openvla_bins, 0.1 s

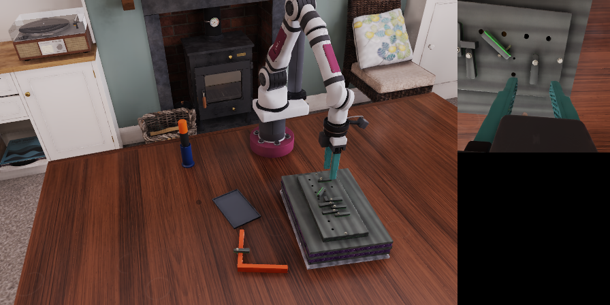R 306 53 1120, 5 81 59, -13 -58 81, 40. Camera 1604, -5 -81 -59

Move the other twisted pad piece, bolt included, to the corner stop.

127 127 126 130 128 130 128
